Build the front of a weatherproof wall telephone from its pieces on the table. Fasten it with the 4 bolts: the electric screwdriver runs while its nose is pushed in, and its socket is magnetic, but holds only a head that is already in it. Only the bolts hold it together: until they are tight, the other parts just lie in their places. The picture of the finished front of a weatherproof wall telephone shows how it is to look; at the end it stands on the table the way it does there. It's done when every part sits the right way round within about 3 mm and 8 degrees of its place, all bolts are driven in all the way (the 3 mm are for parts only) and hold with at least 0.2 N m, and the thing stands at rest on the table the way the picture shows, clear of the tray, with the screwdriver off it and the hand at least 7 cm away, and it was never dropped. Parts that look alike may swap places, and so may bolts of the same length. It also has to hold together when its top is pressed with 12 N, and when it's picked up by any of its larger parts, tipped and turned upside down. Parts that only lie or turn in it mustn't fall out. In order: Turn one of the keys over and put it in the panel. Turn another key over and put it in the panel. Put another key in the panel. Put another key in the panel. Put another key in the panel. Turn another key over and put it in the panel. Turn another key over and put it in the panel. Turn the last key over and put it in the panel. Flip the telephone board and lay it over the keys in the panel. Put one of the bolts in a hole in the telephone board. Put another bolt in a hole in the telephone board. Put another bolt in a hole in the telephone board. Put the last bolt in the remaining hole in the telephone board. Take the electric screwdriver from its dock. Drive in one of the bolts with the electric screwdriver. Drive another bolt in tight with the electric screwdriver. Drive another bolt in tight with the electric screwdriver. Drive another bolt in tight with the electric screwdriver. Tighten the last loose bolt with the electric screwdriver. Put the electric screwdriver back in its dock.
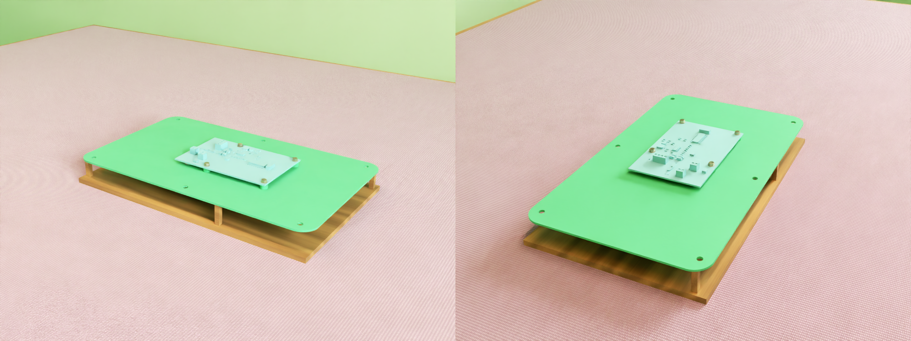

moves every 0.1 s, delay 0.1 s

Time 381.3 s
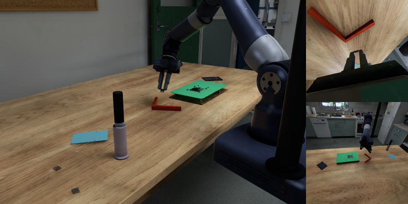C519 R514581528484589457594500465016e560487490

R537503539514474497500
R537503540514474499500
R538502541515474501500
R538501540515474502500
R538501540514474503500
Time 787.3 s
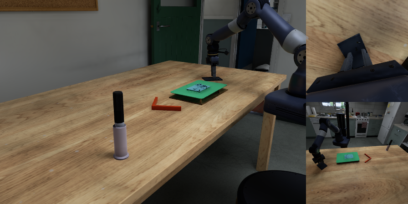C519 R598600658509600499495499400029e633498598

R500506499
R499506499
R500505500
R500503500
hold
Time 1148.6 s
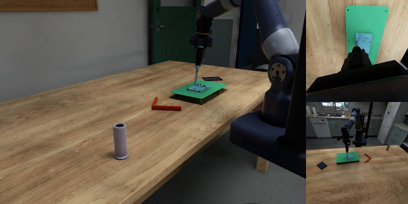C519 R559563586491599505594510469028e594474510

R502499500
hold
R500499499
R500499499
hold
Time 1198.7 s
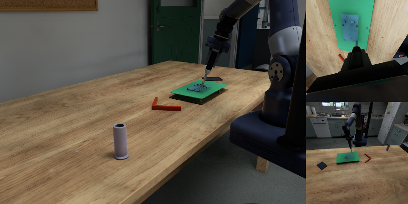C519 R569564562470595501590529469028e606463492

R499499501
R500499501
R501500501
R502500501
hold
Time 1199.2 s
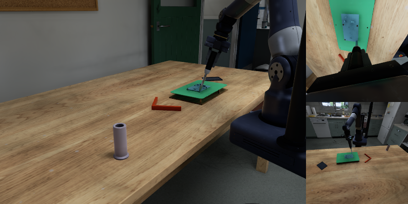C519 R568564563469595500590529469028e605464493

R501499500
R500499499
hold
hold
hold
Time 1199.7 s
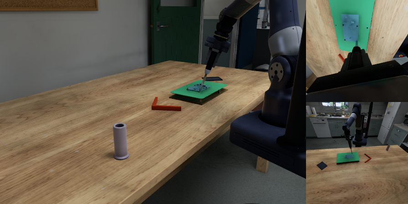C519 R568564563470595501590529469028e605463492

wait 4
R498499500500500498500
R493498500500500494500
R488497500500500490500
R486497499500500488500
R486498499501500489500
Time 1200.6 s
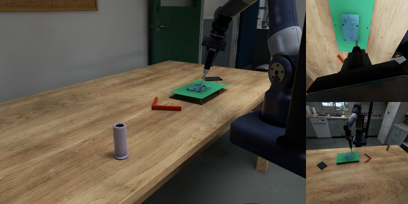C519 R565563563481598500593519469028e601464493

R488499499501500490500
R489500500500500492500
R491500500500500494500
R493500500500500495500
R496500500500500497500
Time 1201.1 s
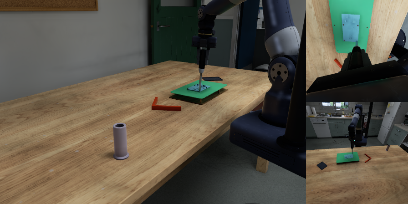C519 R559562563498600500595502469028e595466496

R498500500500500499500
hold
R500500499500500500500
hold
hold
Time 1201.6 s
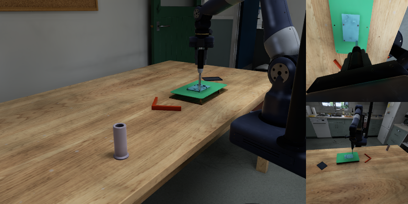C519 R558562563501600500595500469028e595466496

R501500500
hold
hold
hold
R500499500
hold
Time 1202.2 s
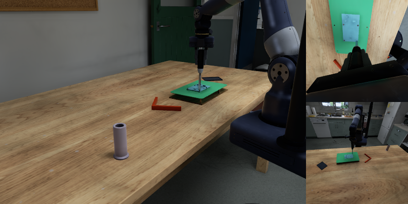C519 R558562563500600500595500469028e595467496

hold
R501499500
R502499500
hold
R501499499
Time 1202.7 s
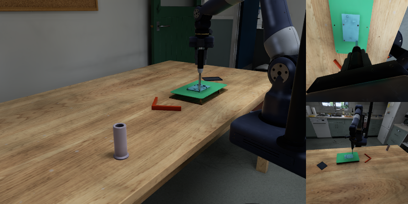C519 R558562563500600500595500469028e595467496

R501499498
R500500498
R499500499
R498500500
R499500501
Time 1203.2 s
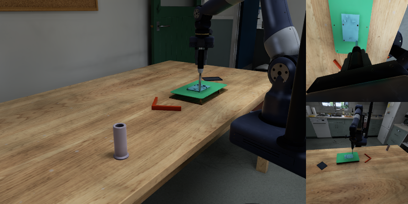C519 R557562562501600500595499469028e595466496

R501500502
hold
R502499500
hold
R501499499
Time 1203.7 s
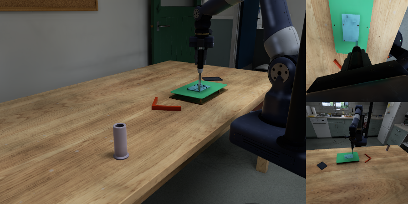C519 R558562563500600500595500469028e595467496

hold
hold
hold
hold
hold
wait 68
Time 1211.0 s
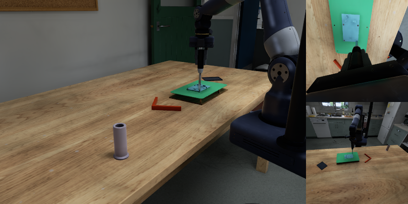C519 R558562563500600500595500469028e595466496

hold
R500498499
R500497499
R501496500
R501496500
hold
R501496500
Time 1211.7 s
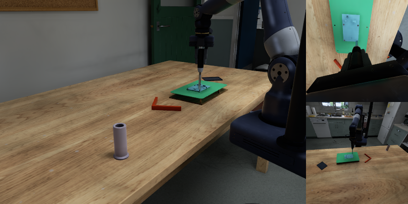C519 R558561563500600500595500469028e595466496

R501493500
R501492501
R502492502
R502493503
R502494503
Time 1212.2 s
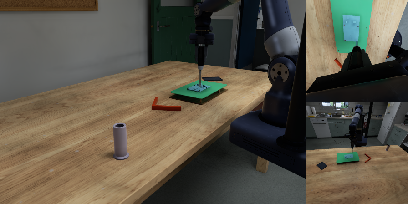C519 R558558564500600500595500469028e596466495

hold
hold
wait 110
R501499499
R502500498
R503500497501501501500
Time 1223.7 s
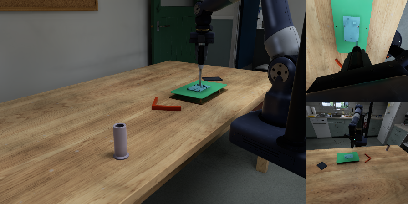C519 R558557564500600500595500469028e596466495

R504501495503501503500
R505502493503500503500
R505503493503500503500
R504504494504500503500
R504503494503500503500
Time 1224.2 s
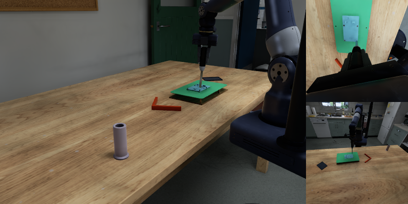C519 R560560561495600506595507468028e599464490

R503501495502500502500
R502501497502500502500
R501501498
R501501499
R500501500
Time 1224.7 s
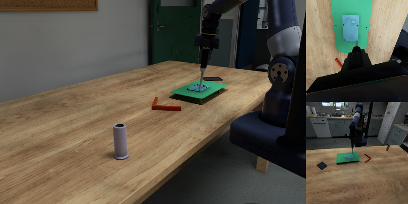C519 R561561559492599509594510469028e600463488

hold
R501500500
R501499500
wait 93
R501500499
hold
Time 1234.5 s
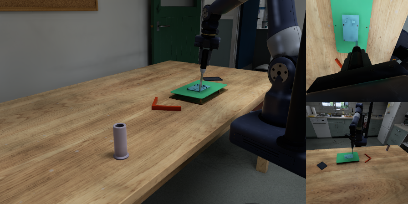C519 R561561560492599509594510469028e600463488

R501500499
R501501499
R501501499
R501501500
R500501500
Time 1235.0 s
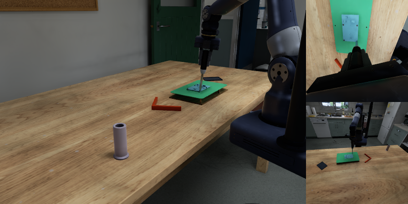C519 R561562559492599509594510469028e600463489

R501499500
hold
hold
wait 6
R500499499
hold
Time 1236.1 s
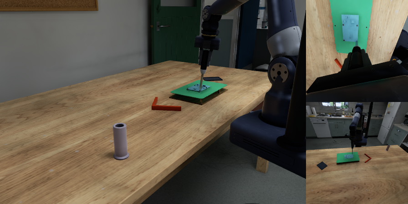C519 R561562559492599509594510468028e600463489

R500499500
hold
R501500501
R502500500
R502500499501500500500
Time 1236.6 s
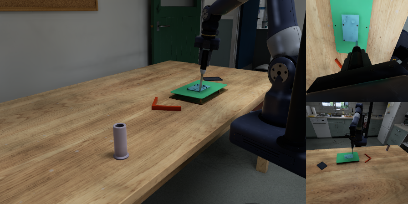C519 R561562560492599509594510469028e600463489

hold
R500499498
hold
R499499500
R499499501
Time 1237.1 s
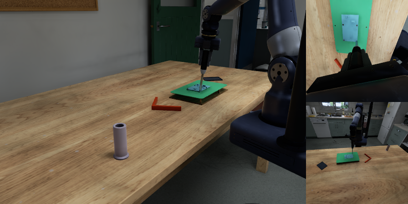C519 R561562559492599510594510469028e600463488

R500499501
R501499501
R502499501
R502500500
hold
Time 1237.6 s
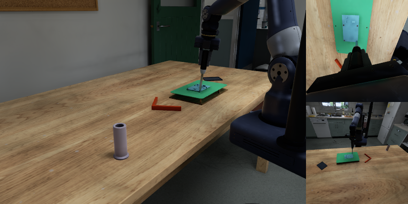C519 R561562560492599509594511469028e600463489

R501500499
hold
R500499499
hold
hold
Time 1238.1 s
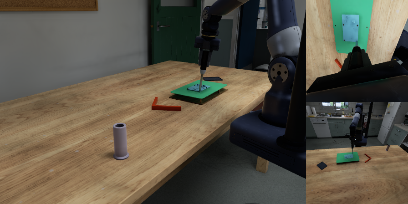C519 R561563559492599510594511469028e600463488

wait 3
R501499500499500499500
R498499503497499497500
R496499506495499495500
R495499506494500495500
R495500505495500495500
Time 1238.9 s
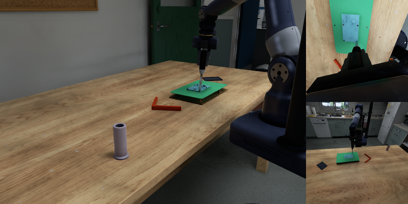C519 R559563562497600503595504469028e597465494

R497500503497500496500
R499500502498500498500
hold
hold
hold
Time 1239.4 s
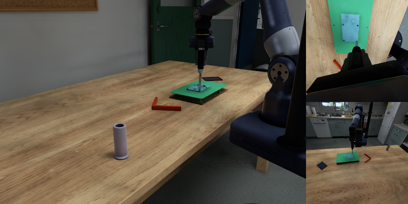C519 R558562563500600499595499469028e595467497

hold
hold
hold
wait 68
R500501500
R500502500
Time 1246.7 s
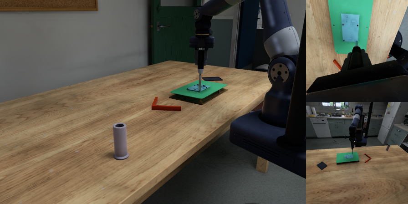C519 R558562563500600499595500469028e595467496

hold
R501502500
R501503500
hold
hold
hold
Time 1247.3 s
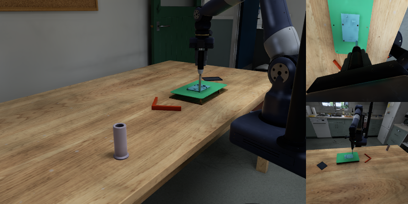C519 R558563563500600499595499469028e595467497

hold
R501503499
hold
hold
hold
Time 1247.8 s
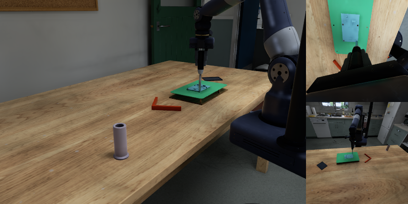C519 R558563563500600500595500469028e595467497

hold
hold
R501503500
hold
hold
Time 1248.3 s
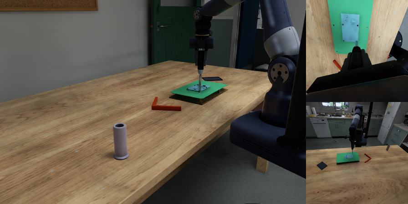C519 R558563563500600499595499469027e594467497

hold
hold
hold
hold
hold
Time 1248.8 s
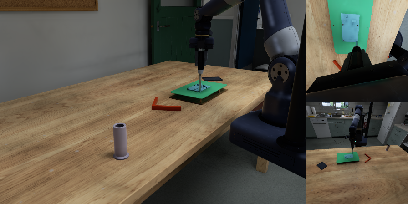C519 R558563563500600499595500469028e594467497

hold
hold
hold
hold
hold
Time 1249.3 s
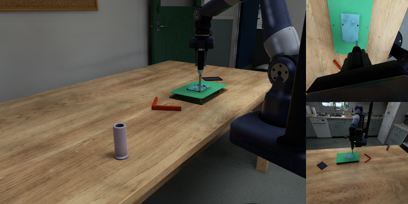C519 R558563563500600499595499469028e594467497

hold
hold
hold
hold
hold
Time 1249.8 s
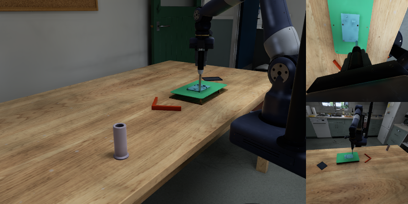C519 R558563563500600499595500469028e594467497

hold
hold
hold
hold
hold
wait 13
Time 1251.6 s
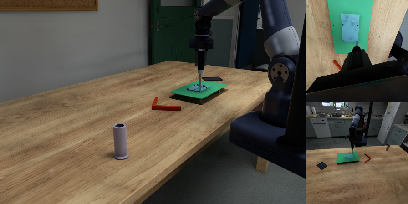C519 R558563563500600499595500469028e594467497

hold
hold
hold
hold
hold
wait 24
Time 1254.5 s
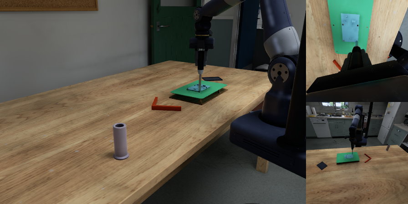C519 R558563563500600499595500469028e594467497

hold
hold
hold
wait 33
R501503500
hold
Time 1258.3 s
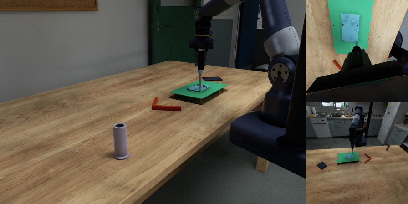C519 R558564563500600499595499469028e594467497

hold
hold
R500503500
hold
hold
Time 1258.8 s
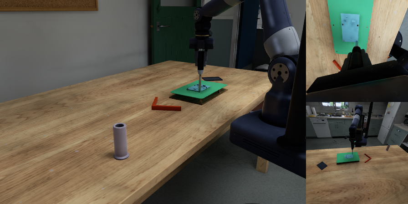C519 R558564563501600499595499469028e594467497

hold
R501503499
hold
hold
hold
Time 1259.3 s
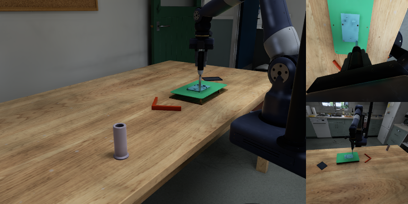C519 R558564563500600499595500469028e594467497

R501503500
R501503500
hold
hold
hold
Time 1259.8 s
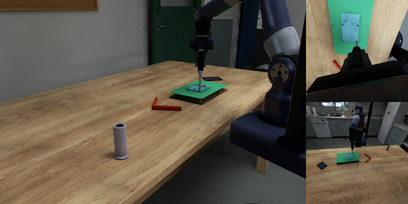C519 R558564563500600499595500469028e594467497

hold
hold
hold
hold
R501504499
hold
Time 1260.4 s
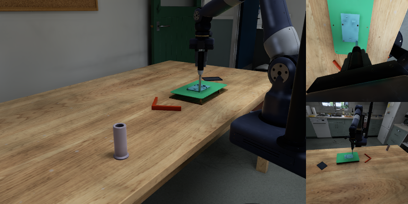C519 R558564563500600499595500469028e594467497

hold
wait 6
R501501500
R501497500
R501495499
R501494499
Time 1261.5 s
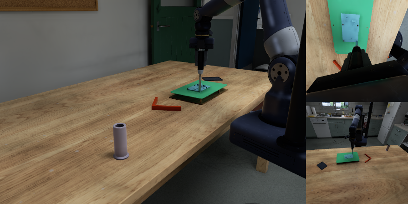C519 R558563563500600499595500469028e595467497

R501492499
R501491499
R500491500
R498491501
R495492504
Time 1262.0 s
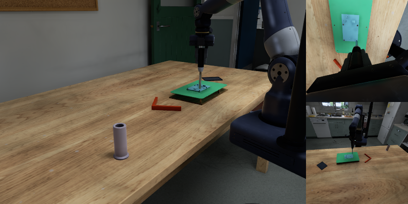C519 R558559563501600499595499469028e595466496

R492492508
R487493513
R482495516
R480497517
R481498515
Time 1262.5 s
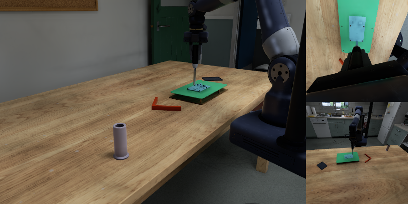C519 R551557569501600499595499469028e592469500

R485498512
R491499508
R496499505
hold
hold
